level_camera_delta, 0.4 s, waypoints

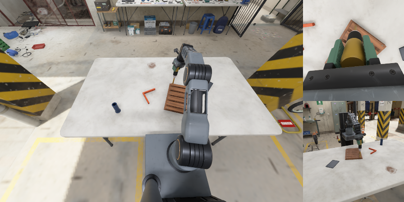R 211 561 705, -12 97 22, 87 -1 49, 37. Base. Camera 773, 0 83 55, 100 0 0

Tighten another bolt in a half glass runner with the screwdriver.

R500503500500500500490 B500500500
